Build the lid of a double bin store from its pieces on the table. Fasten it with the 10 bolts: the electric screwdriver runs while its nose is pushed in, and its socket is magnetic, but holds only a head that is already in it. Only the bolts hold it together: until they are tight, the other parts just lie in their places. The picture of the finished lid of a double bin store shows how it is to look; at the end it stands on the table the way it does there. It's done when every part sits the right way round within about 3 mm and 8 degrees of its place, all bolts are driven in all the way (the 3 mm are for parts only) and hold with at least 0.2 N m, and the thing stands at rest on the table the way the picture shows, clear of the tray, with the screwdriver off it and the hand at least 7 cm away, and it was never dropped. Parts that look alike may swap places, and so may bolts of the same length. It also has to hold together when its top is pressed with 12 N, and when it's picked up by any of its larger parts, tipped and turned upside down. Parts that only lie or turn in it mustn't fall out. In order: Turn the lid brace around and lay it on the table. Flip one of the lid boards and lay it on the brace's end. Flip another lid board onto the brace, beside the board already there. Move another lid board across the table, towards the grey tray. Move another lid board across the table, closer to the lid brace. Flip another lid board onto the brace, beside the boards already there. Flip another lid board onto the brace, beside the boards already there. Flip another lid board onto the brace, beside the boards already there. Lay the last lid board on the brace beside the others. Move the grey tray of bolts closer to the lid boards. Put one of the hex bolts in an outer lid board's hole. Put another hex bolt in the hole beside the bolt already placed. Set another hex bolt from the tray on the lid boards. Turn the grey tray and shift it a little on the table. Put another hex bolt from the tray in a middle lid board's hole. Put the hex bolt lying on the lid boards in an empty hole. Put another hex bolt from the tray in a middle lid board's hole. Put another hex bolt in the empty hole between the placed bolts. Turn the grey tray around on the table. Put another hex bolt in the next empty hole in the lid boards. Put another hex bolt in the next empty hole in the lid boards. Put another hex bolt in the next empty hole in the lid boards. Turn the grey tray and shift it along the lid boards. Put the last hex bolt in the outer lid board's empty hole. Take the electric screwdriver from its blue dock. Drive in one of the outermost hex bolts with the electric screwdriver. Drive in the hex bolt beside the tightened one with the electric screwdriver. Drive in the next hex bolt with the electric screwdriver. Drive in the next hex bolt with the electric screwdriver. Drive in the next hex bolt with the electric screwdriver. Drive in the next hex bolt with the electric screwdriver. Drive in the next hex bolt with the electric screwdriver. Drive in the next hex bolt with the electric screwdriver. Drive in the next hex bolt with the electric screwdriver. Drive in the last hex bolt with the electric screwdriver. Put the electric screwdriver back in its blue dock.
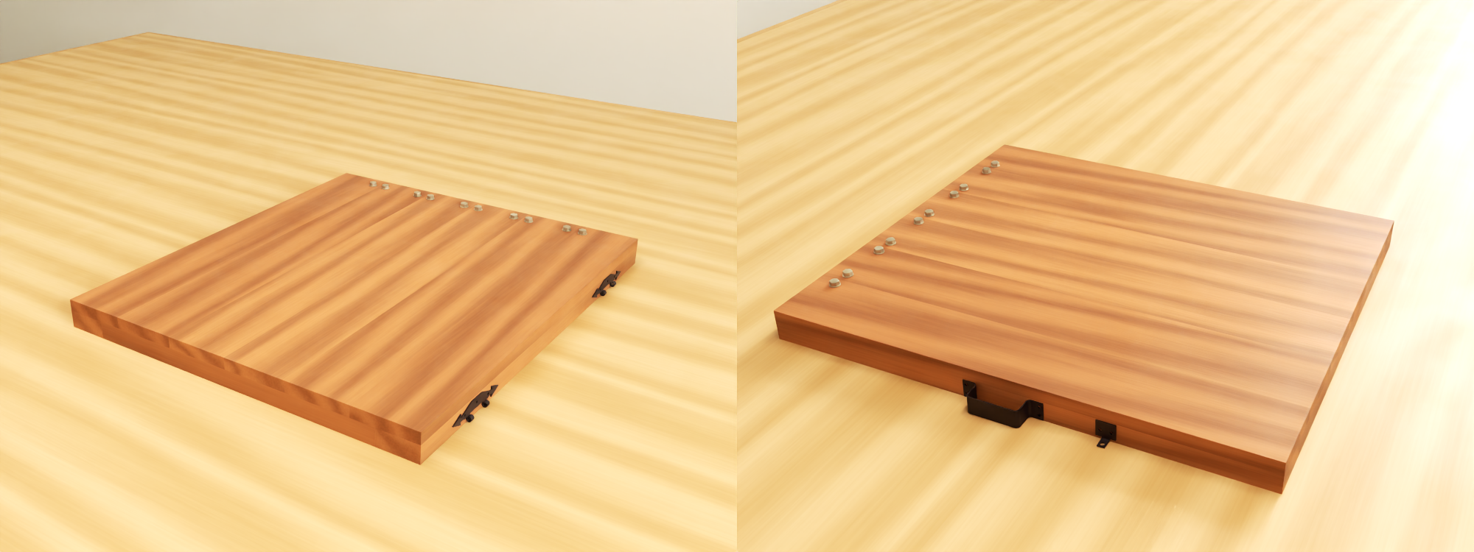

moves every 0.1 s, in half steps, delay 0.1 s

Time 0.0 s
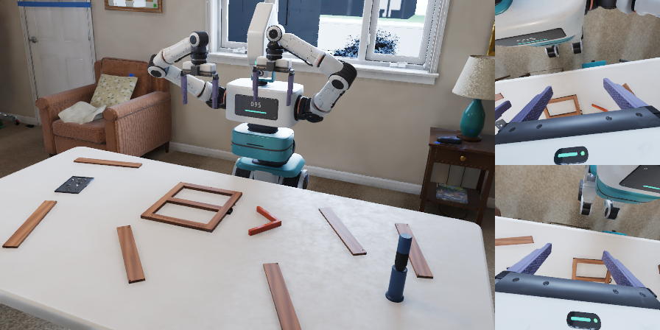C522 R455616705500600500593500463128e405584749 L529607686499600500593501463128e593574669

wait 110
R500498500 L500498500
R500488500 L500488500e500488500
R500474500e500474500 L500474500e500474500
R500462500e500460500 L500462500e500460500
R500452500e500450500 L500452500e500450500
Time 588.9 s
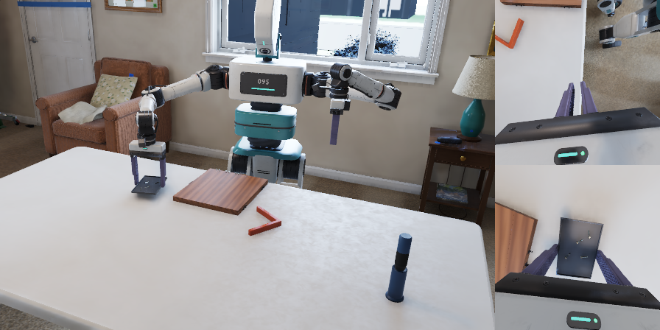C522 R411684647500600501401500516096e403614721 L587634650500600499520501598016e645598688

R500524498498502500500
R500514502
R500508502500500500530
hold
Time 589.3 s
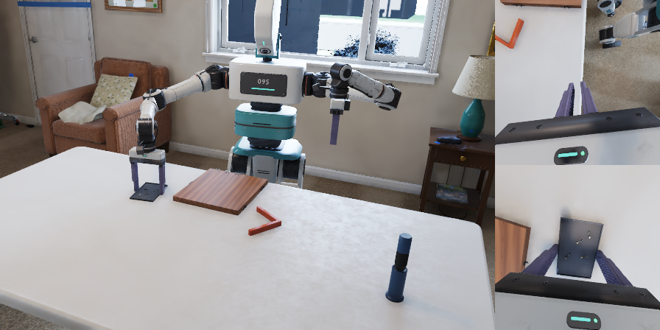C522 R411690646500600500402500521096e404616721 L587634650500600499520501598016e645598688

R500504502
hold
hold
hold
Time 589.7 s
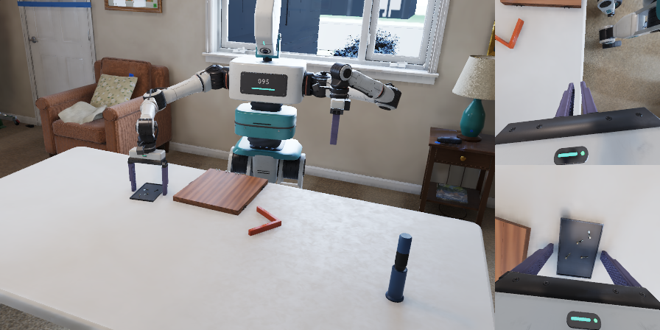C522 R411690646500600500402500521126e405616720 L587634650500600499520501598016e645598688

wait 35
R500500502
R498490502
R498474502
R500452502496504503500
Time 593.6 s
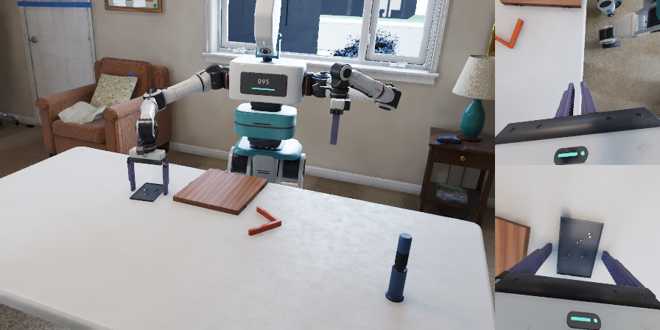C522 R411689646500600501402500521126e405616720 L587634650500600499520501598016e645598688

R502442500493510507460
R506448497489522516460
R509460496484534523460
R511470496479542529500
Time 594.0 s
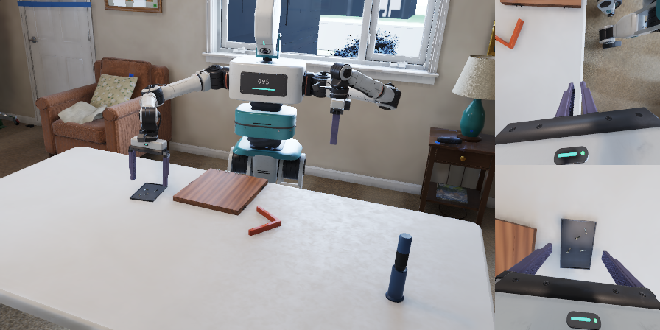C522 R411678646493600496405495530126e402612723 L587634650500600499520501598016e645598688

R509474496477546531460
R511474496476548533460
R511476496476546533460
R508484500477544531460
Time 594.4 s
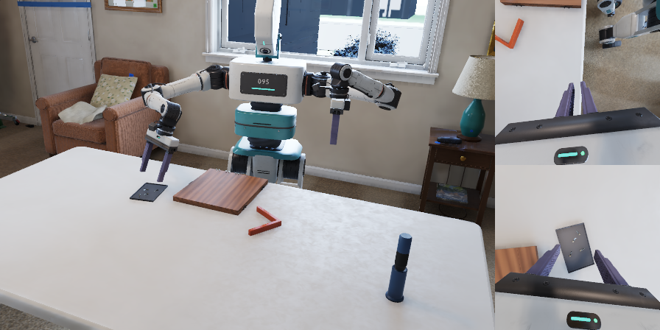C522 R414672645467593486424482562080e402612722 L587634650500600499520501598016e645598688

R507496503477544529460e527506462
R511514504477544531475e536498452
R511526504476546533500e550494441
R511530506476548533500e561494437
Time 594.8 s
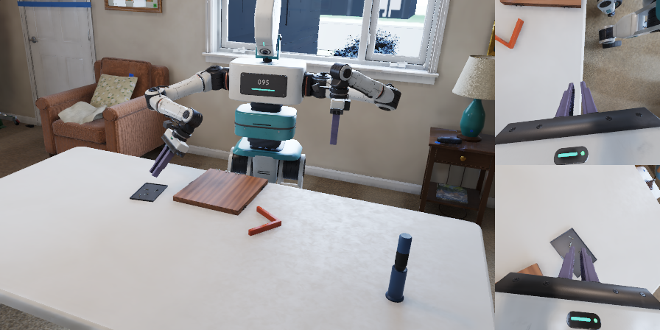C522 R416672646438577487458481589015e412612710 L587634650500600499520501598016e645598688

R512532510476548533500e571498435
R512530508476546531500e578502438
R511528506477542529500e579506448
R509520504484530521500e566506463
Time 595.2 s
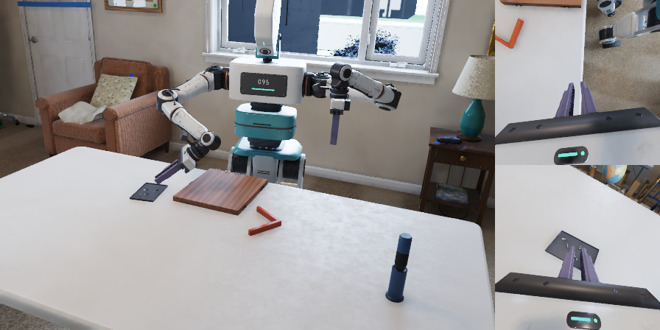C522 R418678647420560499492491599015e424612699 L587635650500600499520501598016e645598688

R507514505491518514500e544504477
R503506504495510505500
hold
R500500500
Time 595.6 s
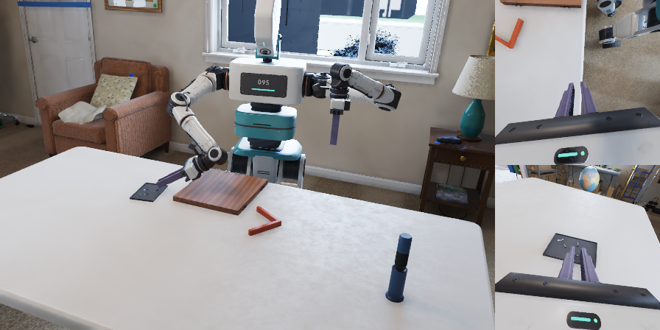C522 R420681648414550508509500600015e435614694 L587635650500600499520501598016e644599688

hold
hold
hold
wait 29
R494502501
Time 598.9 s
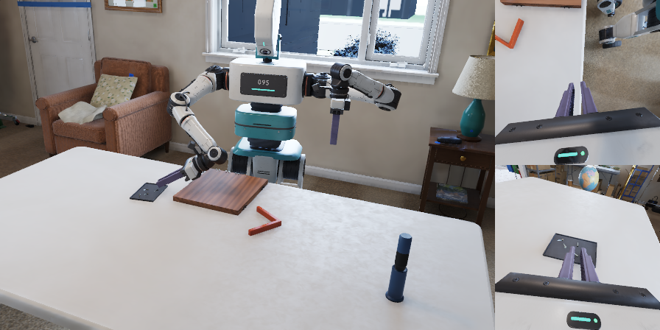C522 R420681648414550508509500600015e434614694 L587634650500600499520501598016e644598688

R486504501
R472508503
R454510507
R451512508
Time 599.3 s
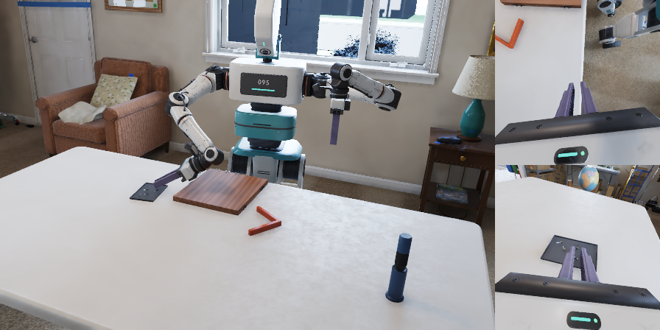C522 R415682648414550508509500600015e432614695 L587634650500600499520501598016e644598688

R456514504
R470516502
R484516501
R494514501
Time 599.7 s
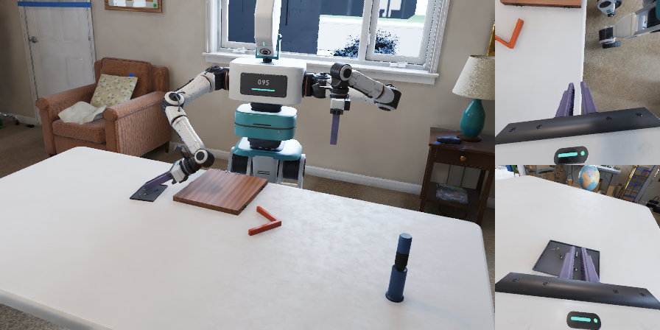C522 R407686649414550508509500600015e428614697 L587634650500600499520501598016e644598688

R498510500
R500506500
R502506500
hold
hold
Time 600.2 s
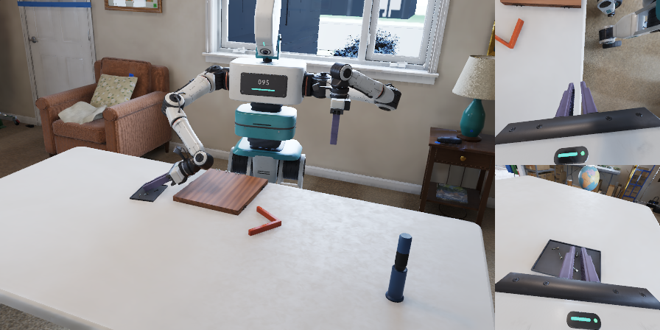C522 R406687649414550508509500600015e428615697 L587634650500600499520501598016e644598688

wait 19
R500506500500498498485
hold
hold
hold
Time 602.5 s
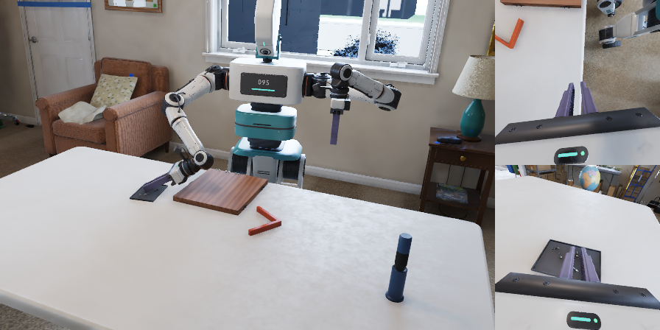C522 R406687649413550507508500600011e428615698 L587634650500600499520501598016e644598688

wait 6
R502504500
R502494500
R504480501502498498500
R513468504504494497500
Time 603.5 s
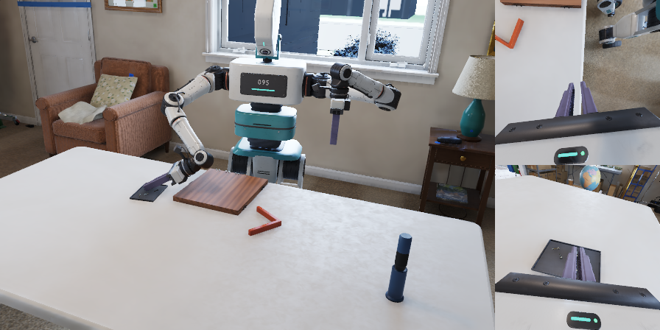C522 R406686649414550507508500600006e427615698 L587634650500600499520501598016e644599688

R528468507507486497500
R547478511515472493500
R564488516520460490500e483466507
R579494519522452488500e492452500
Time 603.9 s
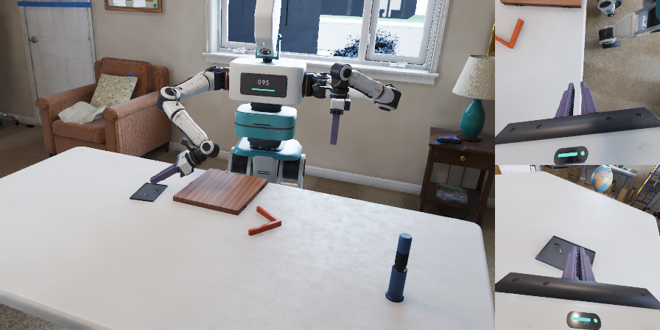C522 R415680651416554497491492599006e423609699 L587634650500600500520501598016e644598688

R588498522524448485500
R590500523528446484500
R586498524528446484500
R584498524524448485500e493472503
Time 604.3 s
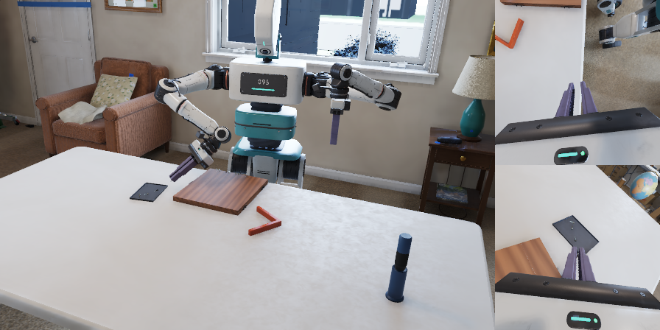C522 R434679656428565475451478584006e421601700 L587634650500600499520501598016e645598688

R586496522524450485500
R586496522524450485500
R586496522524450485500
R592496525524448485500
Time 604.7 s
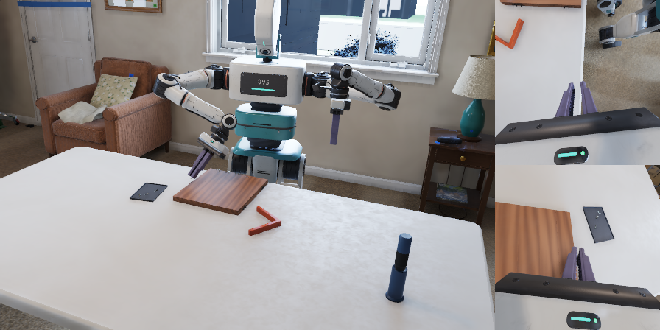C522 R453678662448577463420472554006e420596700 L587634650500600499520501598016e645598688

R597498528526446485500
R598498532525446483500
R596498534525446483500
R590498533524448485500
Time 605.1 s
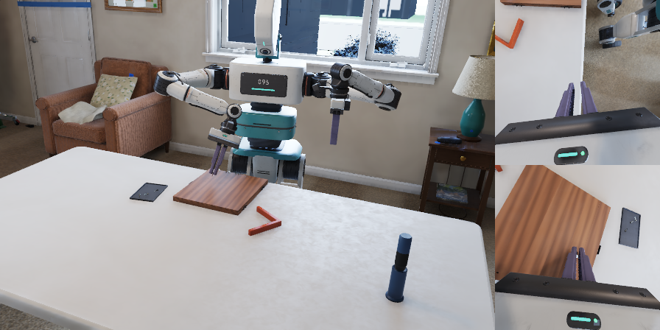C522 R474677668474589463404476511006e421593700 L587634650500600499520501598016e645598688

R586498532524450485500
R582498533524450485500
R578498534524452485500
R574500534522454486500
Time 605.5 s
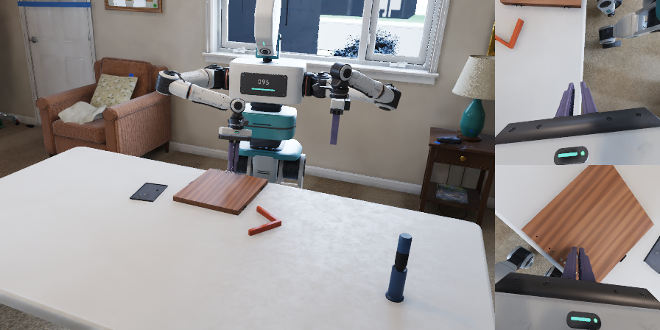C522 R493677676496596474405488470006e423592699 L587634650500600499520501598016e645598688

R565506530518460488500
R542516518511474492500
R520522508505488495500
R509520502
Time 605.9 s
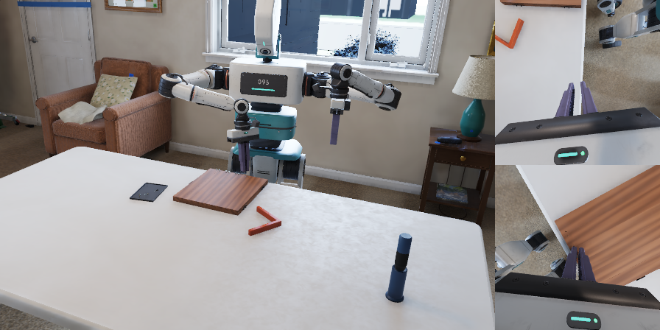C522 R505680681509599486416500446006e426596697 L587634650500600499520501598016e645598688

R504512499500498500500
hold
hold
hold
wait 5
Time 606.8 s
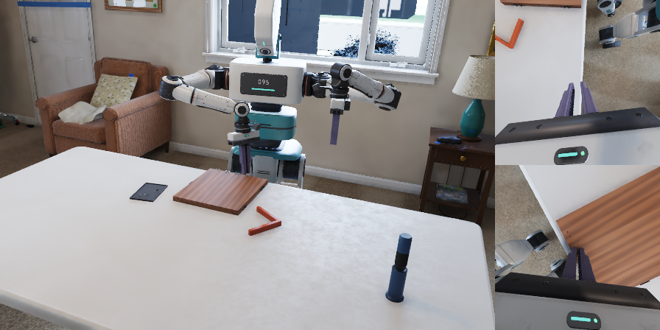C522 R505681681509599486416500445006e426597696 L587634650500600499520501598016e645598688

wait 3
R500502500
hold
R500500500
R500500500
R500504500
R500506500
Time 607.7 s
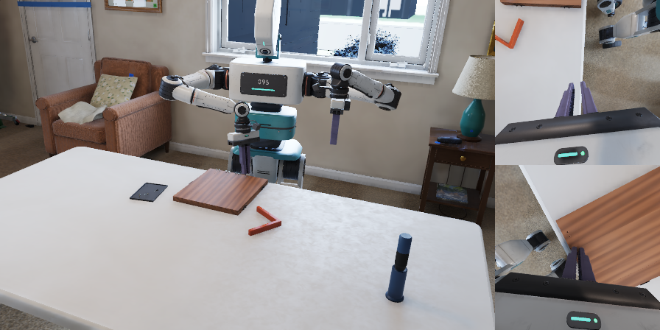C522 R505681681509599486416500445006e426597696 L587634650500600499520501598016e645598688

R500506498
R500506498
R500506500
R500506502
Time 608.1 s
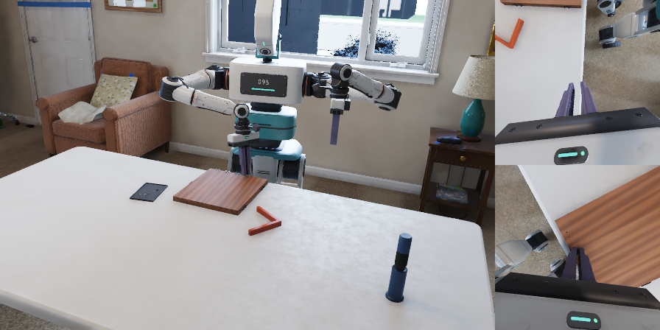C522 R505683681509599486416500445006e426598696 L587634650500600499520501598016e645598688

R498506502
R497508505
hold
R497508507502502502500
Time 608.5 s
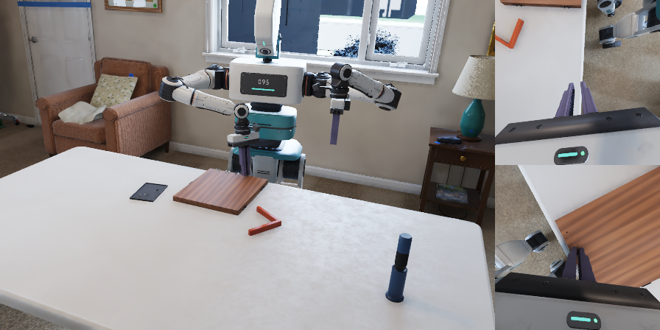C522 R505683681509598485416500445006e426598696 L587634650500600499520501598016e645598688

R495508507507502505500
R497510507514500508500
R497510505521500512500
R497510505523500516500
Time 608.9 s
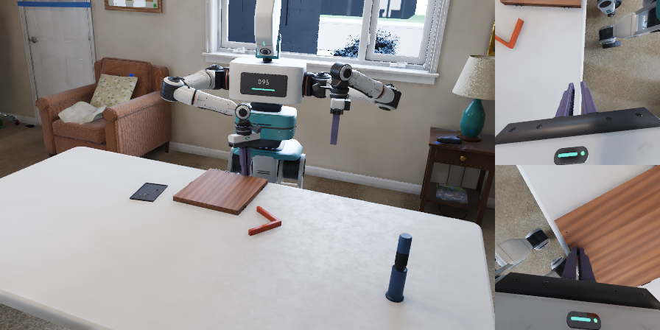C522 R505683681504600493416500446006e430598694 L587634650500600499520501598016e645598688

R498508502526500517500
R498508502526500517500
R498508502523500516500
R498506502523500516500
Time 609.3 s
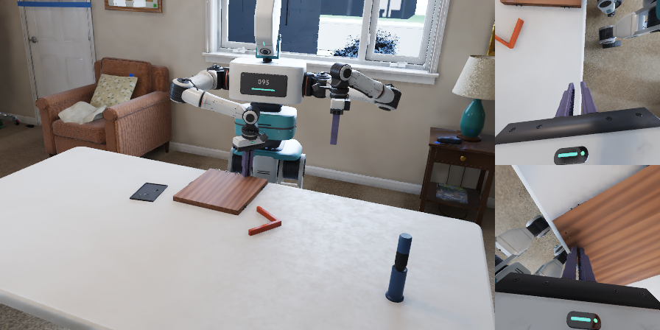C522 R506684680493599510416500446006e438598690 L587634650500600499520501598016e645598688

R500504502521500514500
R500502502516498511500
R500504502509498506500
R500506502505500503500
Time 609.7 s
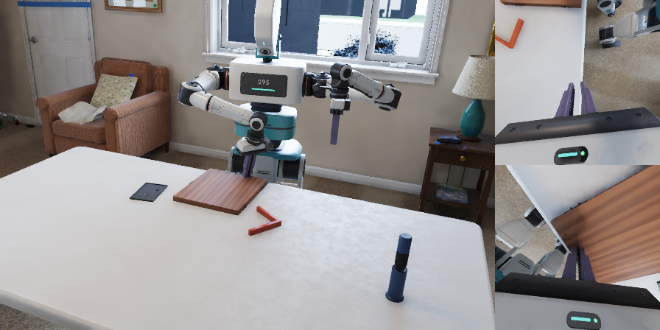C522 R506684680484596524416500445006e447600687 L587634650500600499520501598016e644598688

R498508502
hold
hold
hold
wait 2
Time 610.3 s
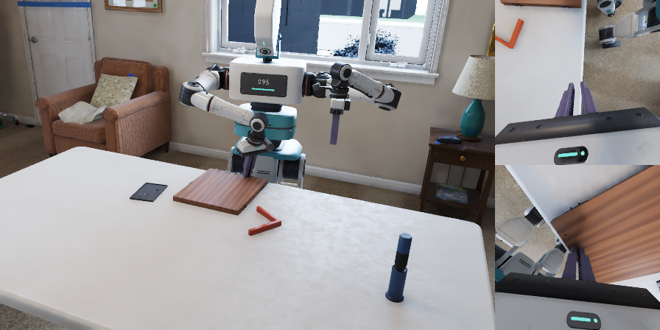C522 R506684680483595525416500446006e448600687 L587634650500600499520501598016e645598688

Re489562508
hold
hold
hold
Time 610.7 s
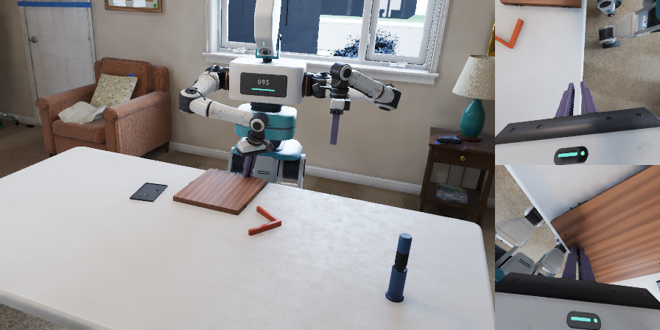C522 R506684680483595525416500446006e447608688 L587634650500600499520501598016e645598688

hold
hold
hold
hold
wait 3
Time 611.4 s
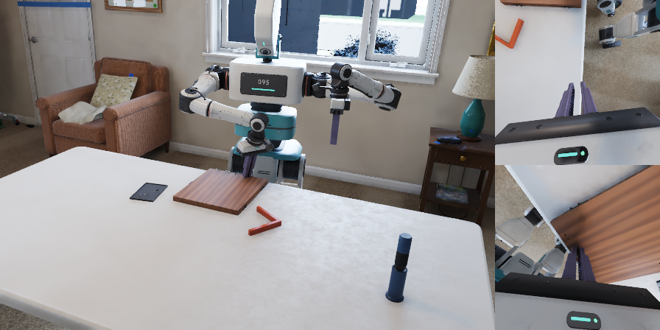C522 R506684680483595525416499446006e447608688 L587634650500600499520501598016e645598688

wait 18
R500508502500500500515
R500508502500500500505
hold
R498508502502500500500
hold
hold
hold
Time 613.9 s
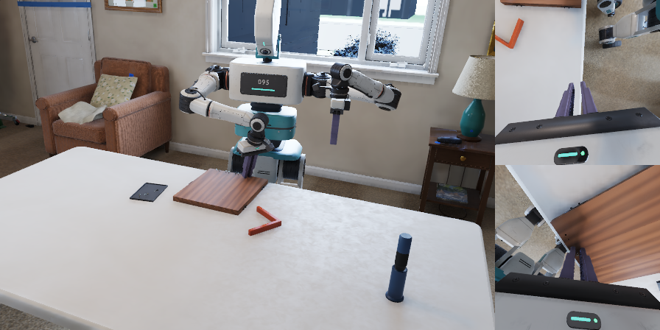C522 R506684680484595525416500446011e447608688 L587634650500600499520501598016e645598688

hold
R498506500
R500500500
R498490500498502500500
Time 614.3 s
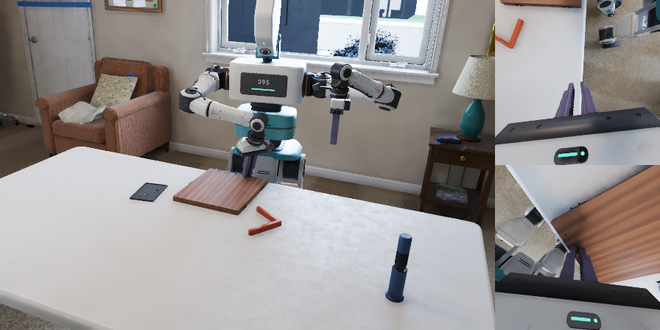C522 R506684680484595525416500446011e447608688 L587634650500600499520501598016e645598688

R491474498496504501500
R480470492491510504503
R462482481481520508500
R444496472471528510500
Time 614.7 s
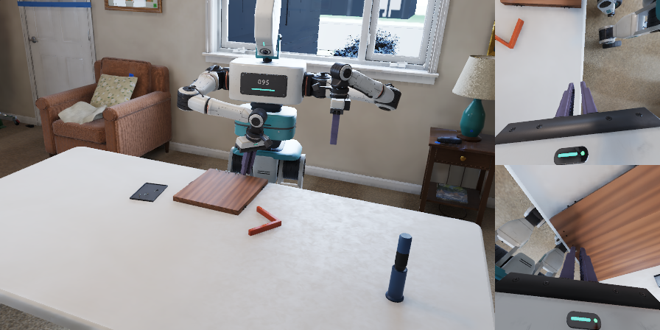C522 R504680679483596522414497449011e444605688 L587634650500600499520501598016e644598688

R430504465465534511500
R421508460462538512500
R414508456460542512500
R412508456458542512500
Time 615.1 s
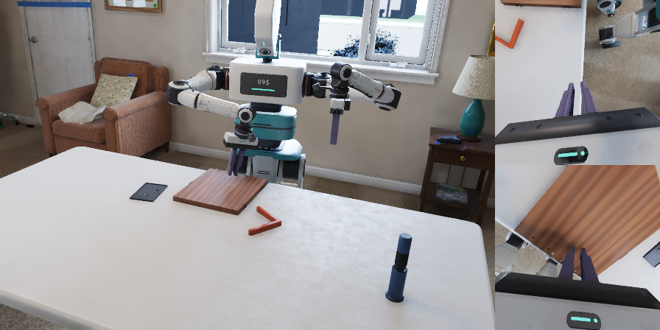C522 R489680672479598502405480475014e433600693 L587634650500600499520501598016e645598688

R417504459458540514500
R420502465460540514500
R420502465462540512500
R417504463462538512500
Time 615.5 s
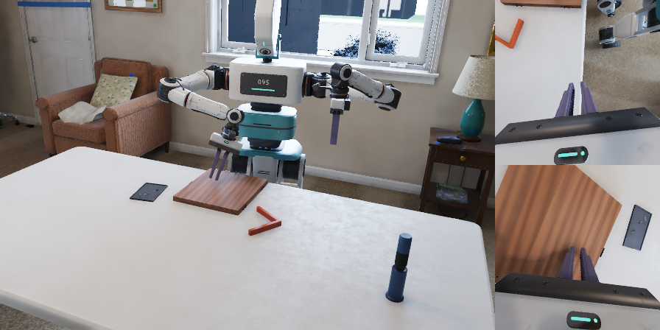C522 R470681663467592480406469514014e423599698 L587634650500600499520501598016e645598688

R414504466458540514500
R412502466458542514500
R414500466460542512500
R416498465460540514500e497514505
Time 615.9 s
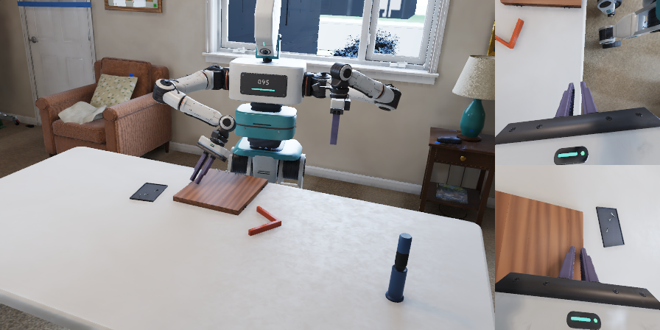C522 R448682654448578465422473556014e418603703 L587634650500600499520501598016e645598688

R419500469460538514500
R419500471460538512500
R417502471462538512500e506520497
R425500472466536513500e516504487
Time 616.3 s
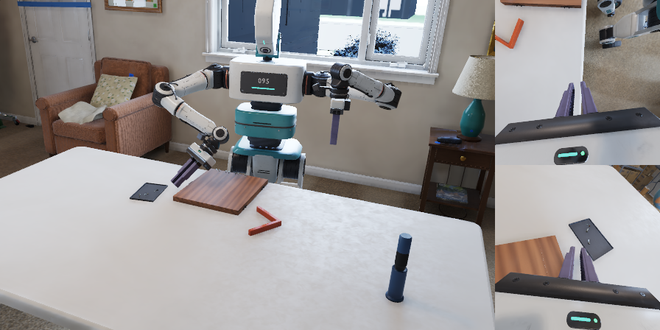C522 R430682647430561463445488583014e418607703 L587634650500600499520501598016e645598688

R448498482473526509500
R470498492485514505500
R487502498494506501500
hold
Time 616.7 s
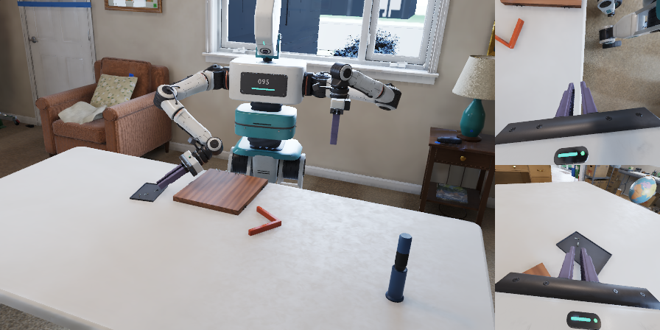C522 R420682644421551466460500592014e420608702 L587634650500600499520501598016e645598688

hold
hold
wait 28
R498500498
R489502496
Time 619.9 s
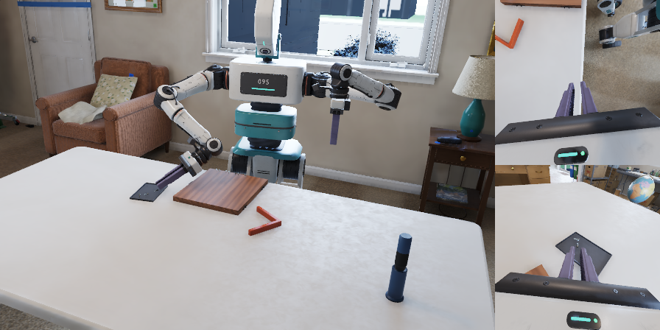C522 R420682644421551466461500592014e420608702 L587634650500600499520501598016e645598688

R478504490
R469508486
R464510483500498502500
R466510484
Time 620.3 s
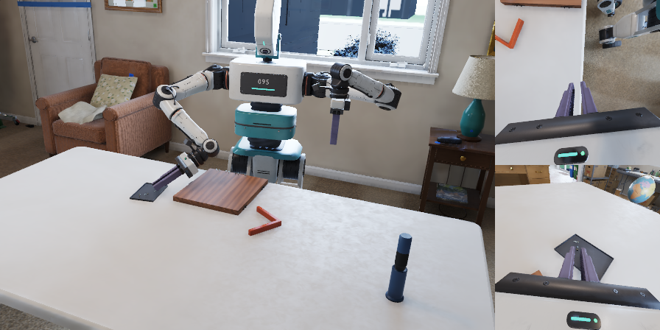C522 R415683642421551466461500592014e418608703 L587634650500600499520501598016e645598688

R473510489
R485512495
R495514497
R498510498
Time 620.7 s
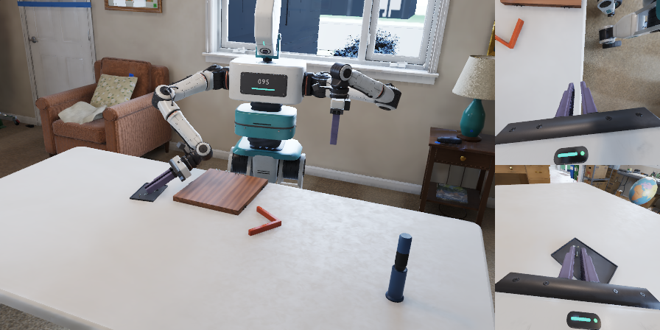C522 R410685639420550466460500592014e417609704 L587634650500600499520501598016e645598688

R498506498
R500504500
hold
hold
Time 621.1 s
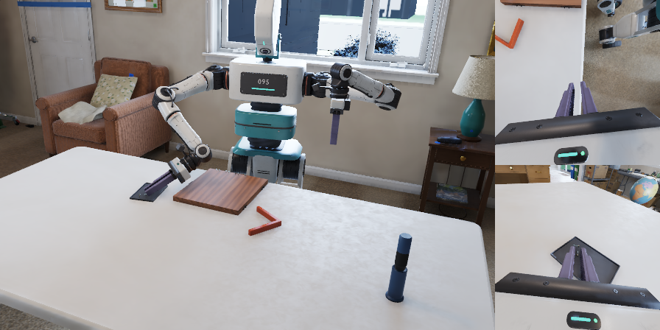C522 R409687639420550466460500592014e418610704 L587634650500600499520501598016e645598688

hold
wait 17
Re502494498
R498502502
hold
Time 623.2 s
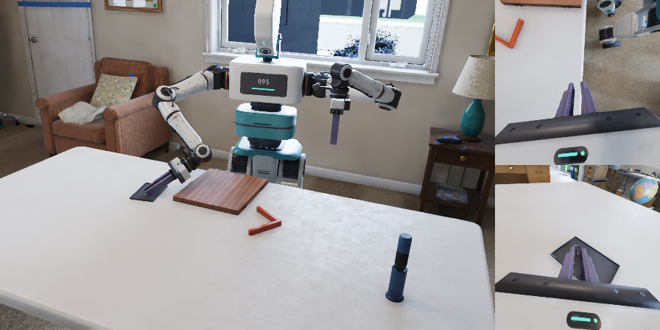C522 R409687639420550466460500592014e418609704 L587634650500600499520501598016e645598688

R498502498
R498502498
R498504498
R496504499
